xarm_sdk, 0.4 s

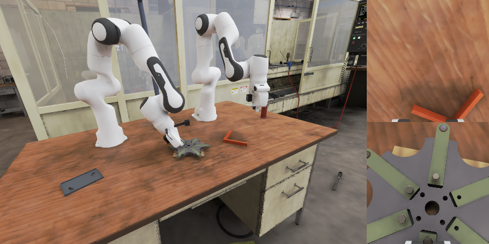R 397 -45 50, 19 53 -82, 94 -34 0, 8. L 480 402 170, 0 0 -100, 87 -49 0, 30. Camera 1143 -393 473, -84 42 -35, 47 88 -6
right.set_servo_cartesian([397.1, -44.9, 50.4, 180.0, -34.4, 70.0])
right.set_gripper_position(89)
left.set_servo_cartesian([479.9, 401.5, 170.5, 179.9, -0.2, 60.5])
left.set_gripper_position(324)

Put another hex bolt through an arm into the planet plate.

right.set_servo_cartesian([396.9, -45.1, 61.7, 180.0, -34.2, 69.9])
right.set_gripper_position(5)
left.set_servo_cartesian([479.9, 401.6, 170.4, 179.9, -0.2, 60.6])
